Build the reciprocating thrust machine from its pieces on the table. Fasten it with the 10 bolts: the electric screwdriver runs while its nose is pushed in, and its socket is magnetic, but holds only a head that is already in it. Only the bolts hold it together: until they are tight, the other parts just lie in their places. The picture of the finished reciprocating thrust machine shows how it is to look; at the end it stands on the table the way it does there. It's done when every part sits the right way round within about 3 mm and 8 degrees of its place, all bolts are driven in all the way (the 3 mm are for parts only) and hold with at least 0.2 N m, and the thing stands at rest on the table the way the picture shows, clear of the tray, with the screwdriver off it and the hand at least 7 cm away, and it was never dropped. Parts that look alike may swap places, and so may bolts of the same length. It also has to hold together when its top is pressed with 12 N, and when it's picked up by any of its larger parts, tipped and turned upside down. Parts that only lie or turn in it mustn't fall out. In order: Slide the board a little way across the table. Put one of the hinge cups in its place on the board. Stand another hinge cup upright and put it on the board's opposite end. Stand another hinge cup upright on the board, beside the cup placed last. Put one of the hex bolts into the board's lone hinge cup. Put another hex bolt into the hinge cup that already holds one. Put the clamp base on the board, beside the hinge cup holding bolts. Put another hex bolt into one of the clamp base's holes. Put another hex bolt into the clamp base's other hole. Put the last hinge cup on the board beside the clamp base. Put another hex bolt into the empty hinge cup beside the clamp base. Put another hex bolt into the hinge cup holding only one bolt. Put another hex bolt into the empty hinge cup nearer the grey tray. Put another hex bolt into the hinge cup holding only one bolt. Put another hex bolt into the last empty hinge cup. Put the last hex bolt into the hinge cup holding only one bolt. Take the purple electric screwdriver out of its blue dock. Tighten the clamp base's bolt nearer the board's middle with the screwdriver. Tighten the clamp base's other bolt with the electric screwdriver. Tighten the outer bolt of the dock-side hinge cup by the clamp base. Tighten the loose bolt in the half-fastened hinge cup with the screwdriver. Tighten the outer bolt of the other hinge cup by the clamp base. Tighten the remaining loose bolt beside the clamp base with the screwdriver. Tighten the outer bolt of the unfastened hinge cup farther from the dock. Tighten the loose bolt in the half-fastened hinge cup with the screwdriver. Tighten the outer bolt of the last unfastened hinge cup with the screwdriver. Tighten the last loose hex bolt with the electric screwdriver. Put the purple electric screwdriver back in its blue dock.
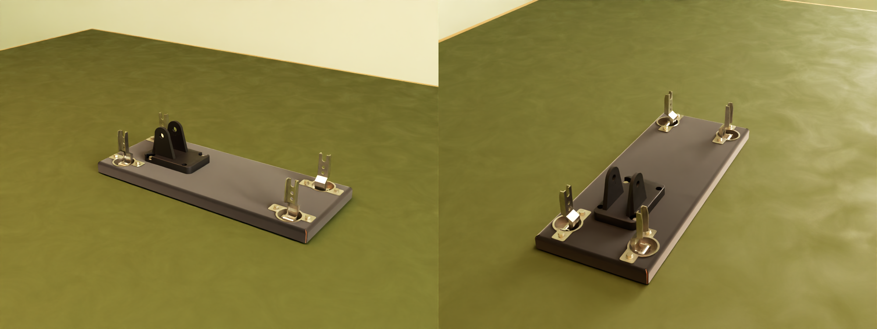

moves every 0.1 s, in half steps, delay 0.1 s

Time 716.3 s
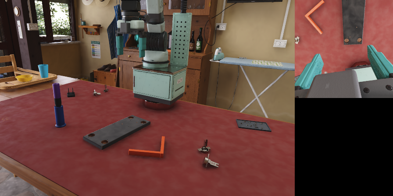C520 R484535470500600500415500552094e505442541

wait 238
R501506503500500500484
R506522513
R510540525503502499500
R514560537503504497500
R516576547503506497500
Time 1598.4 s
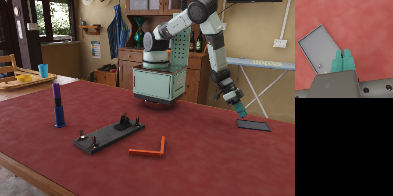C520 R622607490549577458435501424004e559489501

R581504522486478480500
R560510517489482483500
R540524509494488489500
R522536504e511548489
R508538501
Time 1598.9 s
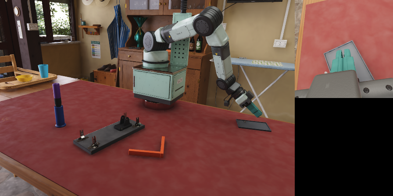C520 R642609495567563461449501414004e566502499

R502532501
R500524500
R500516500
R500508500
R500506500
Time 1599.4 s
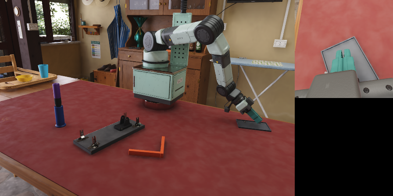C520 R643616495568562461449501414004e567510498

hold
hold
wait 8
R499502502
R499504502
R500506500
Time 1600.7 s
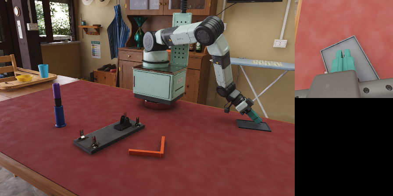C520 R643617495568562461449501414004e567510498

hold
R500504500
R499504502
R499504502
R500504500
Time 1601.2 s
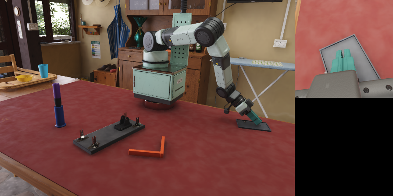C520 R643619495568562461449501414004e568511498

R500504500
R500504500
R500504500
R500506500
hold
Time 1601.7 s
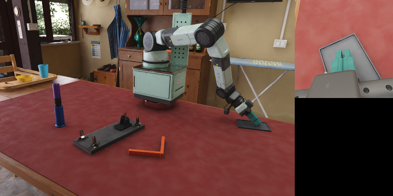C520 R643620495568562461449501414004e568512498

R500500500
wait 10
R500500500500500500515
R500500500500500500510
hold
hold
hold
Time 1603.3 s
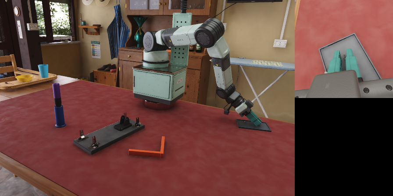C520 R643620495568562461449501414014e568512498

hold
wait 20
R497494501
R494478504
R490460505
R487444506499498502500
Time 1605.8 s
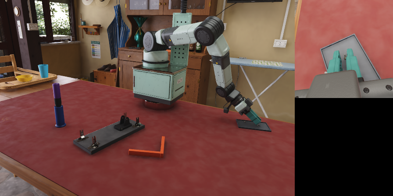C520 R642617496568562461449501414014e567511498

R486432508502492505500
R487418506506488511500
R489422502509486521540
R486432503512484530540
R483458504516484536540
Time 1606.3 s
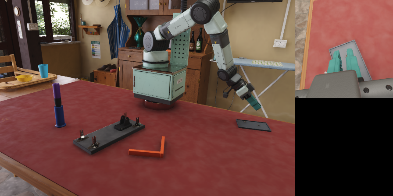C520 R638598497563571470457500410016e561488503

R481488504520484544540
R483510506519486550540
R483526506519486552540e599498617
R483534504517488551528
R478542500513490550500
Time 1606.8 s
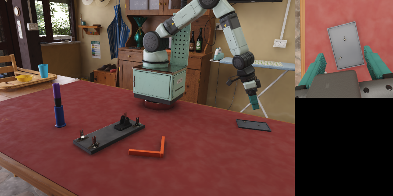C520 R633598498531595491470501405088e574474527

R482536502510492542500
R487530501508496531500
R494520500504498519500
R496514500502498511500
R497508501502498507500
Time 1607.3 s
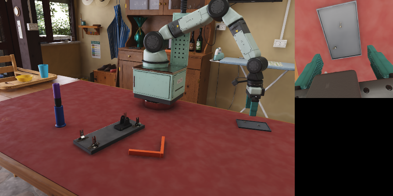C520 R630605499503600499475500403094e588486537

R498504499500498504500
R498502499
R500502500
hold
hold
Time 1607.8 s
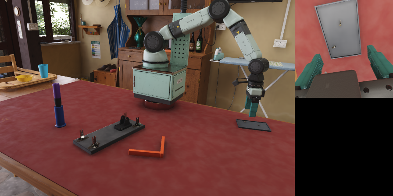C520 R630606499500600500476500403094e590488538

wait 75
R501500498500500500460
R500502489492504493460
R500504478484508485460
R502504473480510480460
R504504472478510474460
R507502475473510464460
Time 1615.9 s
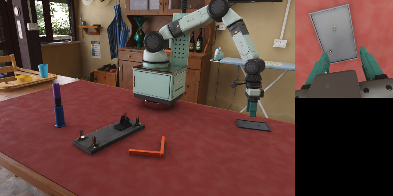C520 R630607495509599490471493405057e588486538

R513498482472512455472
R518494492475510448500
R521492506481508448500
R521490512489504455500
R520492516495502464500
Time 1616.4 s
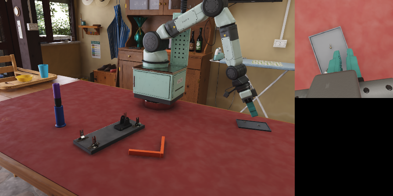C520 R634606492547581466457488411014e574484517

R519498518496502464500
R519502522498502461500
R517512517501500470500
R515524510500500483500
R512526502
